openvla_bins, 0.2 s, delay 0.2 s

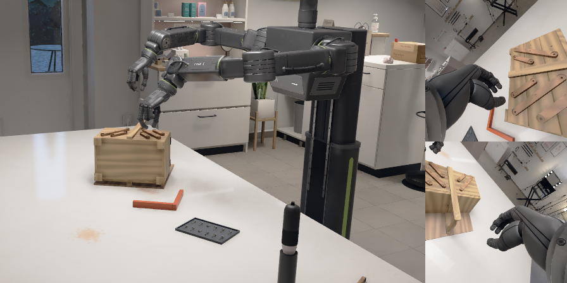R -277 -199 2055, -4 97 25, -78 13 -61, 17, tips 12 25 105, 20 53 105, 5 54 105, -8 34 56, -17 33 50. L -202 -53 1757, -4 97 26, 86 -10 50, 16, tips 13 -25 104, 20 -54 105, 5 -53 105, -8 -34 55, -18 -33 50. Base. Camera 622, 4 -97 -26

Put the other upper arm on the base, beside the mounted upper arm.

128 128 128 128 128 128 52 128 128 128 128 128 128 128 128 128 128 128 128 128 128 128 128 128 128 128 128 128 52 128 128 128 128 128 128 128 128 128 128 128 128 128 128 128 128 128 128
